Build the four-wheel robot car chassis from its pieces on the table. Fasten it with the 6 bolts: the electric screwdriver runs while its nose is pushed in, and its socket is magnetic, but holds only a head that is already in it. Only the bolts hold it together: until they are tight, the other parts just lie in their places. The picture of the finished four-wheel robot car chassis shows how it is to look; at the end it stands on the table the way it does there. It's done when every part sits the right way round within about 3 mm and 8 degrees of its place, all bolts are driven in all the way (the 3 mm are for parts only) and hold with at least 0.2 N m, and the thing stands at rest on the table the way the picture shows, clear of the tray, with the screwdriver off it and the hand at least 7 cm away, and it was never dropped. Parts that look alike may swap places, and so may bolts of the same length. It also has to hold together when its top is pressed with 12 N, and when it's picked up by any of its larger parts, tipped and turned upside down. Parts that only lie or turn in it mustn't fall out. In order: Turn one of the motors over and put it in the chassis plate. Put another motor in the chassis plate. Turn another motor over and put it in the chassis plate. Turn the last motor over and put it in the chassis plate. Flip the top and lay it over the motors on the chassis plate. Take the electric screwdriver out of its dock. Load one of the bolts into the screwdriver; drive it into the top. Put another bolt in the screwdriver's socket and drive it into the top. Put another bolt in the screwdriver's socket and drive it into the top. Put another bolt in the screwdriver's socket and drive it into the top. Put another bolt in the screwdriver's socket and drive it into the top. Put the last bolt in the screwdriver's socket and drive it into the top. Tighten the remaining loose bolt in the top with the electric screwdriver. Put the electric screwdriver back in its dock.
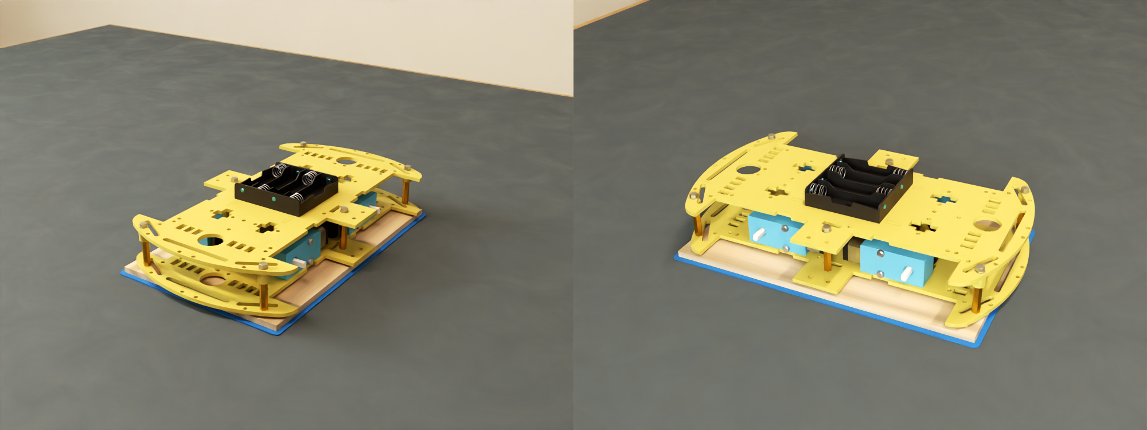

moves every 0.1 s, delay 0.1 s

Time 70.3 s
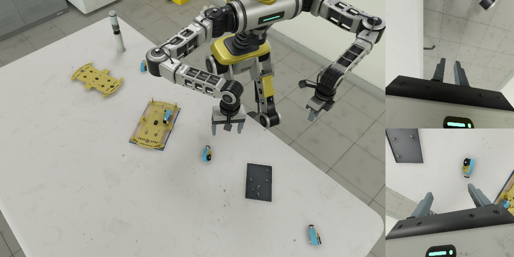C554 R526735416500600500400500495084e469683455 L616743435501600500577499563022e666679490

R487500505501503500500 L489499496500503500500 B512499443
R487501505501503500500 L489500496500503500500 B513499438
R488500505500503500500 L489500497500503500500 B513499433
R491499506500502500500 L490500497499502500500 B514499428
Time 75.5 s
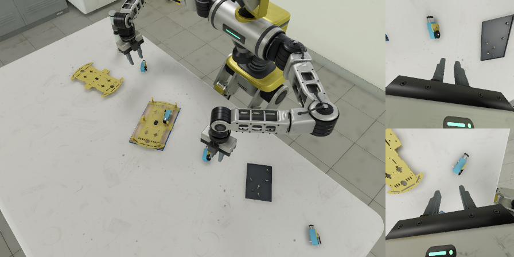C554 R433742527511599503580489559038e456683591 L521735385499600500582500443022e594677384

R505505521502532499500 L515498486
R505505520502532498500 L508498492500501500500
R504507520502530498500 L503499497
R504510518502526498500 L501500500
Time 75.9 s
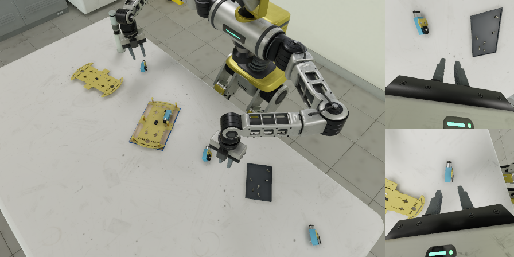C554 R435744535514599500597487521038e461682597 L526734381500600500582500442022e598677385

R504512514502520499503
R503513509502513499500
R502513504501506500495
R501510501500502500500
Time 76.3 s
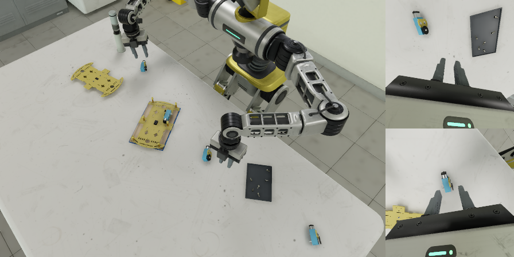C554 R437749540515599498599485495038e466681601 L526734381500600500582500442022e598677385

R501505500
hold
hold
hold
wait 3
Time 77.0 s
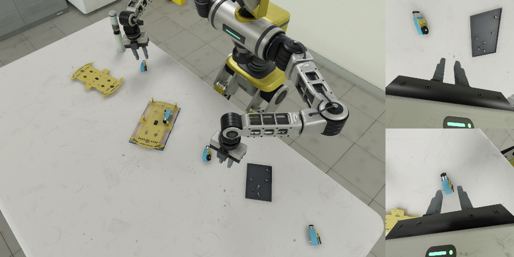C554 R437751540515599498599485494036e466681601 L526734381500600500582500442022e598677385

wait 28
R500501500500500500486
R501506500
R502512500501500500500
R503516501
R503518501501499500500
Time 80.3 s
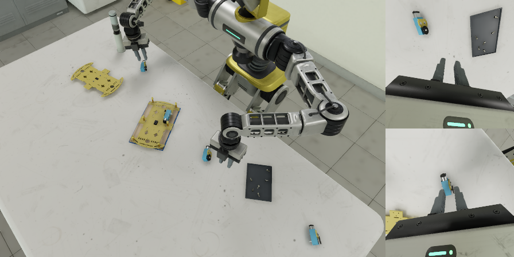C554 R438754540515599499599485494022e465681600 L526734381500600500582500442022e598677385

R503515501
R502510501
R501505501
hold
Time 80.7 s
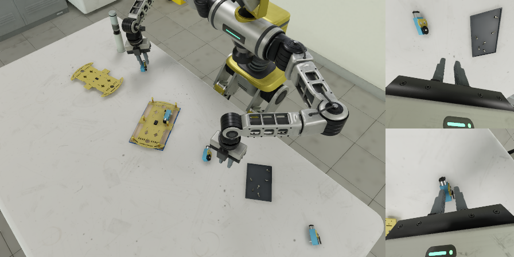C554 R439760541515599500599485495022e464682600 L526734381500600500582500442022e598677385

hold
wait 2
R501500500501500500478
hold
R500500499500500500500
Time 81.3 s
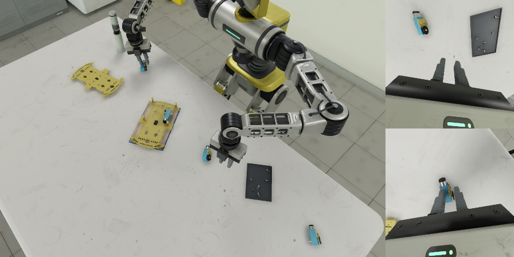C554 R439760541515599500599485495022e464682600 L526734381500600500582500442022e598677385

hold
hold
R500500500
hold
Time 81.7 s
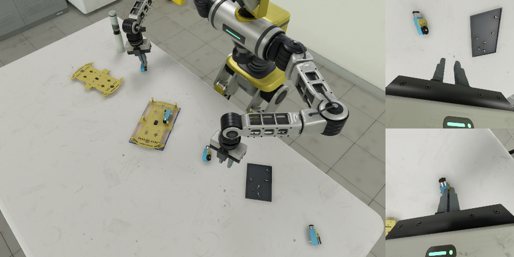C554 R439760541515599500599485495002e464682600 L526734381500600500582500442022e598677385

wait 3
R500499500
R499495500
R499489500
R499482499
R499477498
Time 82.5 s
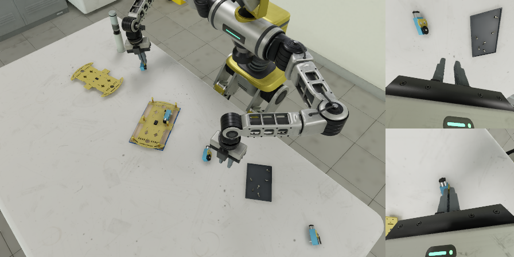C554 R439757541515599500599485495002e465682600 L526734381500600500582500442022e598677385

R498473497
R499474492500501501500
R501479481499502502500
R503487470499502502500
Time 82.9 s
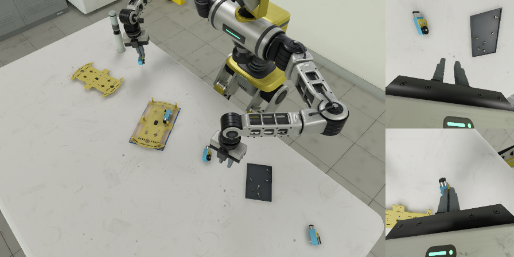C554 R438746538514599500599486494002e465681601 L526734381500600500582500442022e598677385

R504494460499503503500
R506498453499504504500e475506472
R507499449498504505500
R508499448498504505500e474504463
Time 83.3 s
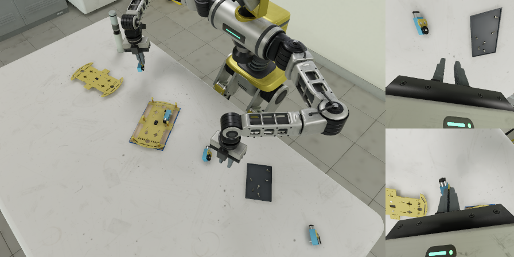C554 R440743517508600497599492489002e454684588 L526734381500600500582500442022e598676385

R509500448498504505500
R508498447498504505500
R509498446498504504500
R509498446498504505500e484502450
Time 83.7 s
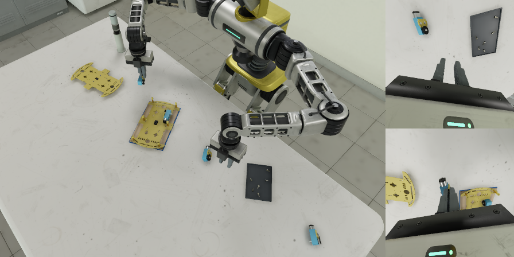C554 R444743494501600495598498483002e444687569 L526734381500600500582500442022e598677385

R508499446498504505500
R507500447498503505500
R507501447498503505500
R507500447497504505500
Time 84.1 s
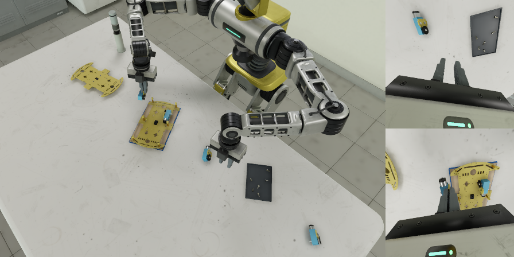C554 R446743474494600493597504478002e440687552 L526735381500600500582500442022e598676385

R508500449497504505500
R508500451498504505500e506498452
R506501454498503504500
R504503460498503504500
